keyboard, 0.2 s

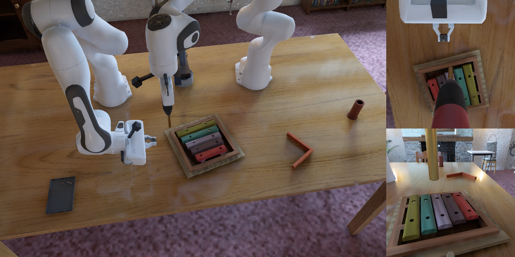R -158 1027 791, 98 15 16, 16 0 -99, 2. L -92 791 820, 1 100 1, -17 0 99, 35. Camera 1137, 0 77 64, 100 0 0

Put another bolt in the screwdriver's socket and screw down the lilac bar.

R> x2 L> a27 f3 s16 x10
